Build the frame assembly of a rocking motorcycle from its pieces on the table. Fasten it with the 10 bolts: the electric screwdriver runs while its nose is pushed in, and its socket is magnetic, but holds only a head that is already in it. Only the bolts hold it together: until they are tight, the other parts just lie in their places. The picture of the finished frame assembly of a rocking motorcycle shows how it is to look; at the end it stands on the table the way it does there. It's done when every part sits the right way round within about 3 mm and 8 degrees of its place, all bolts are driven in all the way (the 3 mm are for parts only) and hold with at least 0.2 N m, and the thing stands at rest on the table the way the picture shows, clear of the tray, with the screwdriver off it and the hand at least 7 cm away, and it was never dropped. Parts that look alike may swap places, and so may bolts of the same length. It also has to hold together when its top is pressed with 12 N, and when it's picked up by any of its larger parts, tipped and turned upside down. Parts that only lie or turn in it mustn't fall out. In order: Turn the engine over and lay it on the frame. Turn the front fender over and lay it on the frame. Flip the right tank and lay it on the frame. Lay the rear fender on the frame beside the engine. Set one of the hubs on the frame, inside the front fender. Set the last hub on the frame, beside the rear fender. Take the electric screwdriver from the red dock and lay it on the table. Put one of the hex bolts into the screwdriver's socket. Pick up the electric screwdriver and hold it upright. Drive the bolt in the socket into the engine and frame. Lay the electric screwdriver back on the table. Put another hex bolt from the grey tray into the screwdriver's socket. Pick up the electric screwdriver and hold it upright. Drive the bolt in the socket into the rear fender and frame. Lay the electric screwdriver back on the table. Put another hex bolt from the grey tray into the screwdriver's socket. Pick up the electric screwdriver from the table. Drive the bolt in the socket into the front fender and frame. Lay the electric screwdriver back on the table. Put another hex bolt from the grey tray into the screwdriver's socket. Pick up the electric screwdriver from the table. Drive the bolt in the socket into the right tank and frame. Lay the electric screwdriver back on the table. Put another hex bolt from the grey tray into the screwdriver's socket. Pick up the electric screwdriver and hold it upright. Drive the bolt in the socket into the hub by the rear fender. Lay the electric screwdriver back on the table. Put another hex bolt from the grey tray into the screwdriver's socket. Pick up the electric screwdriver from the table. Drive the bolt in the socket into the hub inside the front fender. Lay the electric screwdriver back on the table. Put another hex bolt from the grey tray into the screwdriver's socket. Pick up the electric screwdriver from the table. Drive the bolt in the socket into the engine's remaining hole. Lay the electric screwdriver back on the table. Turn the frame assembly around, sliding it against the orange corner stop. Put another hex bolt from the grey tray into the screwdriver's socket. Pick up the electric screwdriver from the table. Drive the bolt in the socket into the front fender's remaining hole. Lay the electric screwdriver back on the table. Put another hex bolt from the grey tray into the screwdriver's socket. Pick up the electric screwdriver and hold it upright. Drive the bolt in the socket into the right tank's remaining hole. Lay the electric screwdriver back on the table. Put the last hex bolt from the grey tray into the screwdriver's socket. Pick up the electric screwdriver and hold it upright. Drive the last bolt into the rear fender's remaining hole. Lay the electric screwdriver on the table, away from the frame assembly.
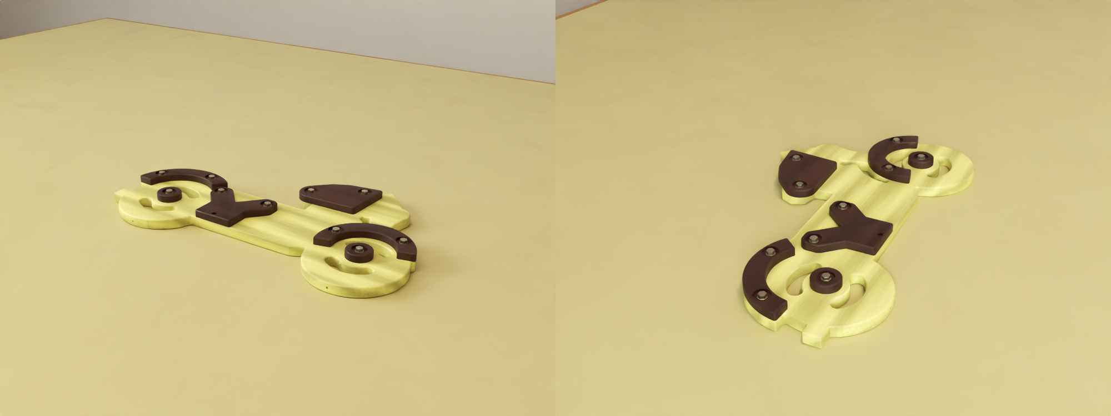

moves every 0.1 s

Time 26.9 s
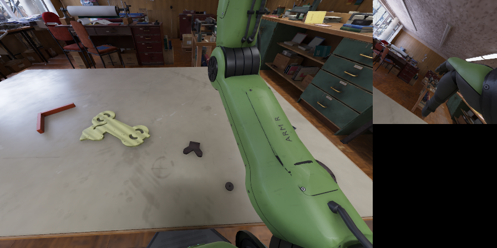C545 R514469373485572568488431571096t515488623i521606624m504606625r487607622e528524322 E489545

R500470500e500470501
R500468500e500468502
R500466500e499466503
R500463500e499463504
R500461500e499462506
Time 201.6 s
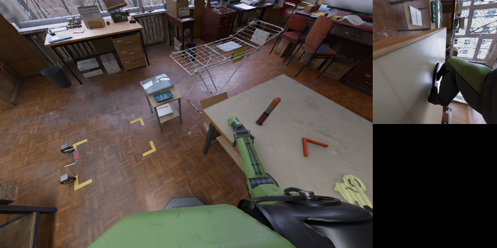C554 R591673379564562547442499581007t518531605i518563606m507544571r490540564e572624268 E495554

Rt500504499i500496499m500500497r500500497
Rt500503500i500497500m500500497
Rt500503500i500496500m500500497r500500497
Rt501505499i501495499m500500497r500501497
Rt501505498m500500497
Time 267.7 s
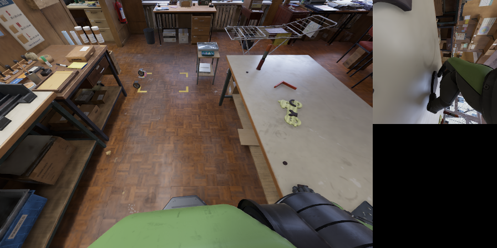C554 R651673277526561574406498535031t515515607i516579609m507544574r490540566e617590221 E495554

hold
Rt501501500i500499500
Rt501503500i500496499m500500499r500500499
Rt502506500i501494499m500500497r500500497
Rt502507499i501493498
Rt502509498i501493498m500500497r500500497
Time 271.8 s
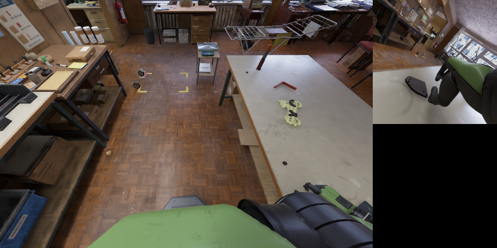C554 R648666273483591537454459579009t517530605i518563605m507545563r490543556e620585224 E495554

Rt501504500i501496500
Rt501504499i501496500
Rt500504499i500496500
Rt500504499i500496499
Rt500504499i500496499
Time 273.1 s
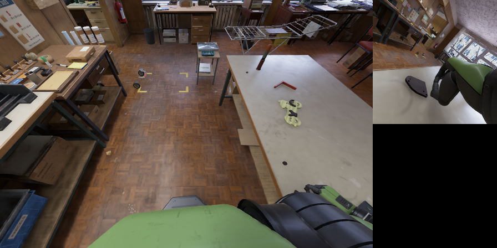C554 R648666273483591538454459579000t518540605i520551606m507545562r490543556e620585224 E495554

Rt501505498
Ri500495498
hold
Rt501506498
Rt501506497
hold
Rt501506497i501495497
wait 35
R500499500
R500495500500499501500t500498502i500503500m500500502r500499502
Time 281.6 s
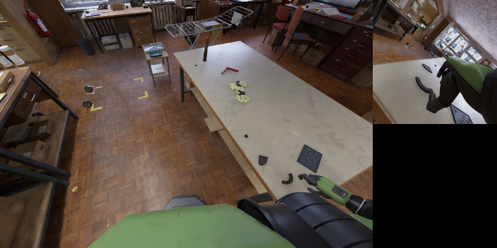C554 R644661283484590541438458566031t516515608i516579609m506544574r490540566e623580228 E495554

R486501527507490488500
R485501527507490488500
R484501526507490488500
R483501526507490487500
R481502525507491487500
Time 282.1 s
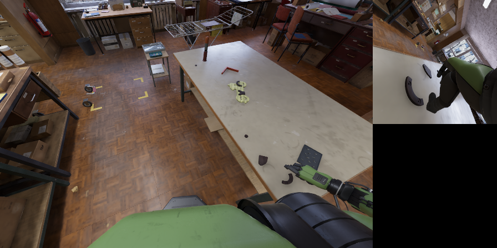C554 R636662297495586551419467548031t516515608i516579609m506544574r490540566e625576231 E495554

R480502525507491487500
R479502525508492487500
R478502525508492486500
R476502524508493486500
R475502522508494486500
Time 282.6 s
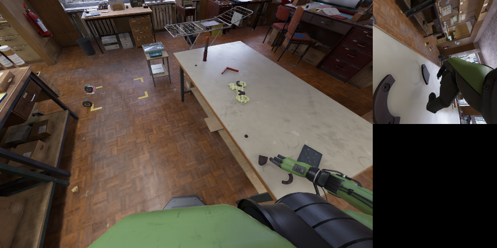C554 R625663310508578563407483532031t516515608i516579609m506544574r490540566e626574233 E495554

R475502520508495486500
R476504518507498487500
R478506515506502489500
R485508509505505493500
R492509504504505497500
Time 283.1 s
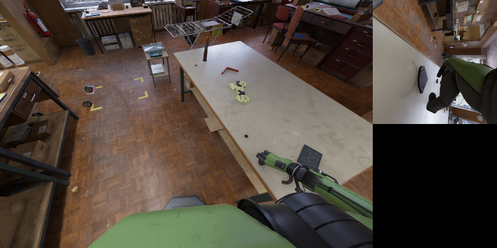C554 R615665318523567570405498532031t516515608i516579609m506544574r490540566e623579230 E495554

R498506500502503499500
hold
R500500500
hold
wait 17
R500502499501501500500
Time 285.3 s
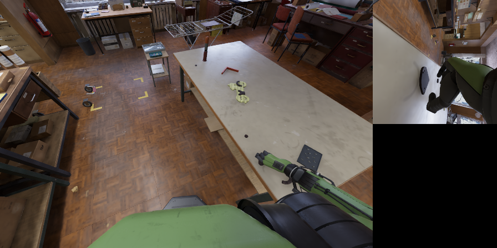C554 R615666318524566571406498534031t516515608i516579609m506544574r490540566e622582228 E495554

R499507497501502499500
R497511495502503499500
R496513495503504498500
R498513496503504498500
R499510498502504499500
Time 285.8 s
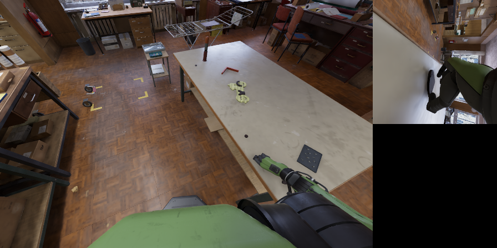C554 R614672316530563572408498539031t516515608i516579609m506544574r490540566e618589224 E495554

R500507499501503499500
hold
R500501500
hold
Ri500499500
Rt501503500i501497499
Rt501505500i501494499m501500497r500500497
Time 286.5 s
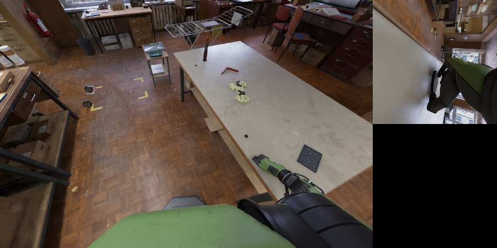C554 R614673316532562572409499542031t515515608i516578608m506544574r490540566e616591223 E495554

Rt501508499i501493498
Rt502508498i501494498m500500497r500500497
Ri501493498m500500497r500500497
Rt502507497m500500497
Rt501507498m500500497r500500497
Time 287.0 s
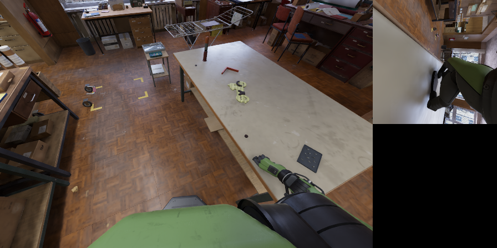C554 R614673316532562572409499542025t516519607i517574607m506544569r490540561e616591223 E495554

Rm500500497r500501497
Rm500500497
Rm500500497r500501498
Rr500501498
Rm500501498
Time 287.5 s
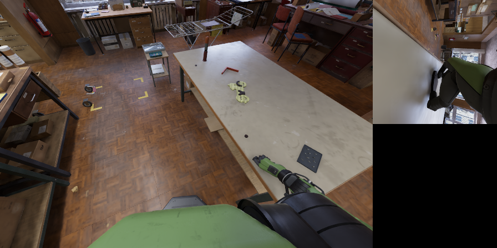C554 R614673316532562572409499542025t516519607i517574607m506544563r490542556e616591223 E495554

Rr500501499
Rr500501499
R500499500500500501500
R500495500499499503500
R501491500497499506500
R502490500496500509500t500508498
R502492500495503513500i501494498
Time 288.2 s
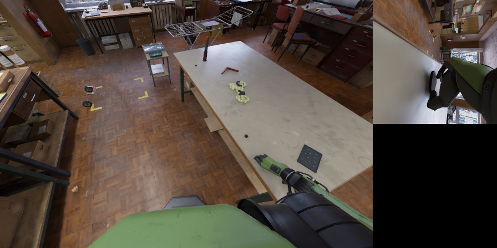C554 R614671316526567570409493541024t516520607i517573607m506545563r490543556e619587225 E495554

R502493500494505515500
R502494500494506516500t501508498i501493498
R503494500494506516500
R503494501495507516500i501492498
R502495501495507516500
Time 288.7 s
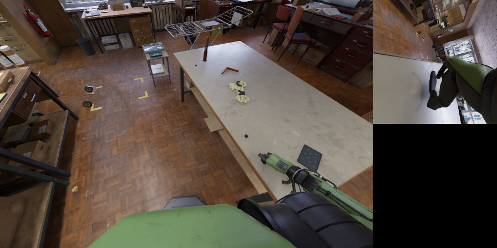C554 R615668315512580559419473552023t516521607i516573608m506545563r490543556e621584228 E495554

R501496501495507516500
R501495501494508516500t500507498
R501496501494508516500
R502497500495508515500
R501497500495508515500
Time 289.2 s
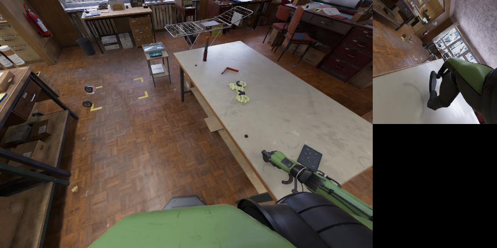C554 R616666315495586550437458566023t516521607i516573608m506545563r490543556e621584229 E495554

R501497501495508515500
R501497501495508515500i501492497
R501498501495509515500
R501498501495509516500
R501498501495509516500
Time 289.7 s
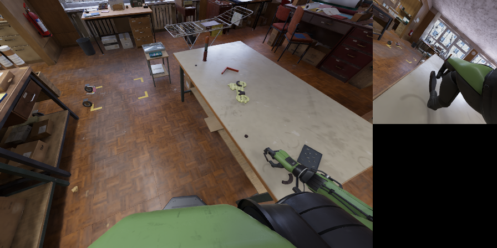C554 R616665316478587544461451578023t516521607i516573608m506545563r490543556e620586229 E495554

R501498502495509515500
R501499502495509515500
R501500501495509515500
R502500501495509515500
R502500502495509515500
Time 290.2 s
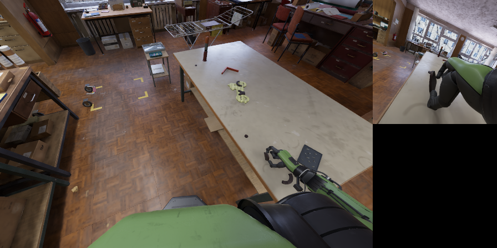C554 R616664316461583540488452587023t516521607i516573608m506545563r490543556e619589229 E495554

R501501502495509515500
R501501501495509515500
R502501502496509515500
R502501502496509515500
R502502501496509515500
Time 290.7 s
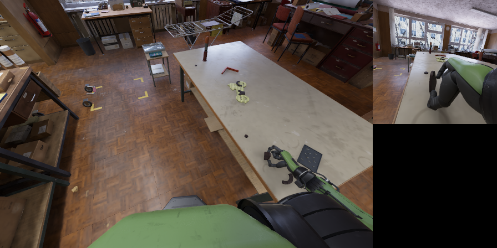C554 R617664317446573541515460591023t516521607i516573608m506545563r490543556e617593229 E495554

R502502502496509515500
R502502502496509516500i502492496
R502502502496509516500
R503503502496509515500
R503503502496509515500
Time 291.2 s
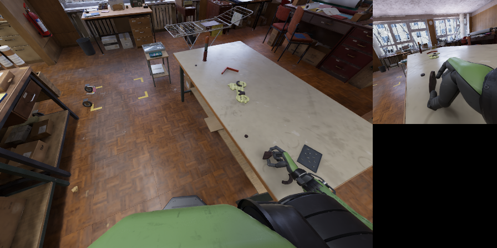C554 R617665318434559546539475589024t516520607i517573607m506545563r490543556e614597230 E495554

R503503501496509516500i501492497
R503504501496509516500
R504504502497509515500
R504504502497509514500
R502504501497508512500
